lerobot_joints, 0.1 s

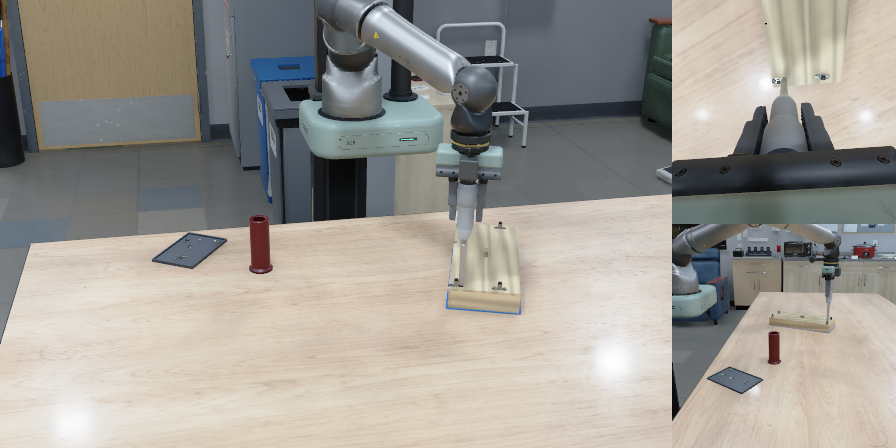R joints 20 64 54 69 -50 71 -126, 687 72 185, 0 0 -100, 36 93 0, 35. Torso joints 564. Base. Camera 2040 -420 771, -90 17 -39, 19 98 0
{"j1.pos": 20.2, "j2.pos": 63.6, "j3.pos": 54.1, "j4.pos": 68.9, "j5.pos": -50.4, "j6.pos": 70.8, "j7.pos": -126.1, "grip.pos": 32, "t1.pos": 564.1, "forward.pos": 0.0, "left.pos": 0.0, "turn_left.pos": 0.0}

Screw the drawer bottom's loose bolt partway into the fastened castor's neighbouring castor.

{"j1.pos": 20.2, "j2.pos": 63.7, "j3.pos": 54.0, "j4.pos": 68.9, "j5.pos": -50.5, "j6.pos": 70.8, "j7.pos": -126.0, "grip.pos": 23, "t1.pos": 563.9, "forward.pos": 0.0, "left.pos": 0.0, "turn_left.pos": 0.0}
